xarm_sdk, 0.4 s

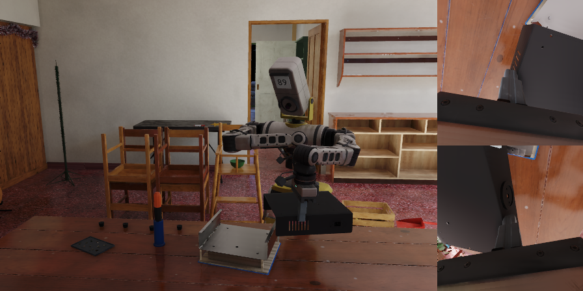R 351 167 221, 29 25 -92, -72 -58 -39, 0. L 609 255 227, -4 -4 -100, -78 -62 5, 0. Base. Camera 1684 651 702, -81 -54 -21, -55 83 -1
right.set_servo_cartesian([350.6, 167.3, 221.1, -157.3, 0.7, -50.9])
right.set_gripper_position(0)
left.set_servo_cartesian([608.6, 254.8, 227.0, 176.9, -0.6, -51.6])
left.set_gripper_position(0)
base.move(0.0, 0.0, 0.0)

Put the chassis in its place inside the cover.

right.set_servo_cartesian([356.7, 181.0, 224.3, -155.4, -0.2, -50.0])
left.set_servo_cartesian([592.3, 272.0, 227.5, 175.1, -0.2, -50.1])
left.set_gripper_position(1)
base.move(-5.2, 0.9, -10.2)
